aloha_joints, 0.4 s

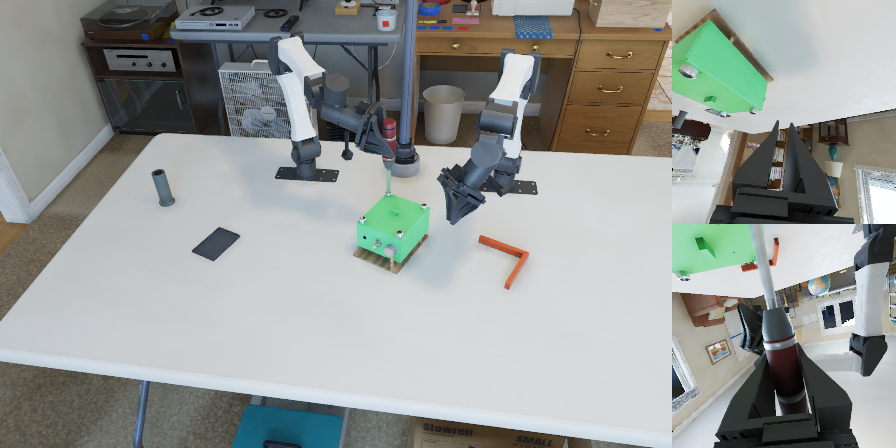R joints 36 -23 124 8 50 -10, 288 -10 248, 22 94 -26, -97 24 4, 33. L joints 14 8 92 49 62 -38, 435 147 163, 33 -56 -76, 87 50 1, 14. Camera 1448 96 979, -75 -17 -64, -18 98 -5
[0.251, 0.140, 1.599, 0.862, 1.088, -0.666, 0.19, 0.624, -0.394, 2.161, 0.148, 0.881, -0.180, 0.45]

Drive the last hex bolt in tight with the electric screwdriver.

[0.251, 0.140, 1.599, 0.861, 1.088, -0.666, 0.19, 0.624, -0.394, 2.161, 0.151, 0.867, -0.197, 0.31]
